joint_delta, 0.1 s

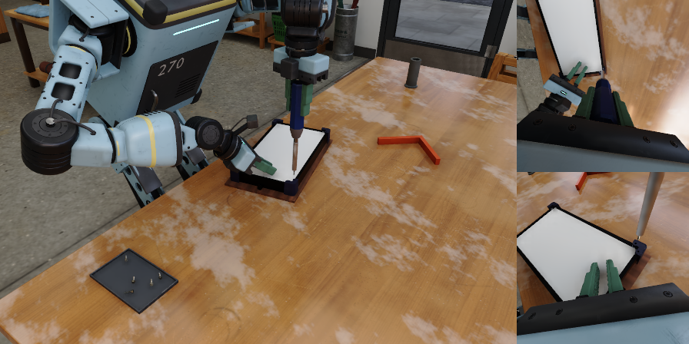R joints 94 55 -90 123 -130 32 20, 470 -91 48, 38 67 -64, 87 -50 0, 15. L joints 132 -8 -90 56 101 -95 -33, 546 -91 233, 0 -2 -100, 99 -13 0, 30. Torso joints 367. Base. Camera 1008 -854 645, -50 67 -55, 80 60 0

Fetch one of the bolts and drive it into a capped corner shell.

R499499499499500502500500 L498500499500499501503470 B500500500
